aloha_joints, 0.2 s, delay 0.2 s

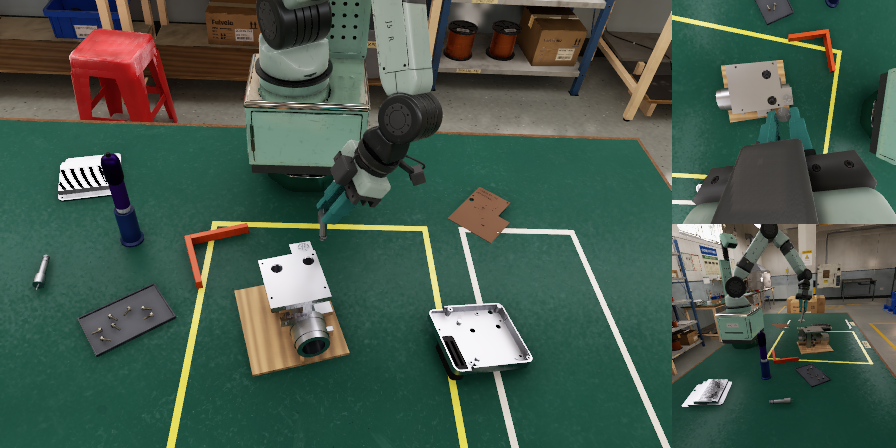R joints -31 33 -8 114 -28 50 116, 390 44 219, -3 -49 -87, -94 -29 19, 19. Camera 1090 14 869, -72 4 -70, 1 100 5
[-0.545, 0.580, -0.140, 1.997, -0.497, 0.881, 2.018, 0.20]

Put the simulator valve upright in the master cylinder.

[-0.494, 0.655, -0.266, 1.874, -0.367, 0.948, 2.265, 0.11]
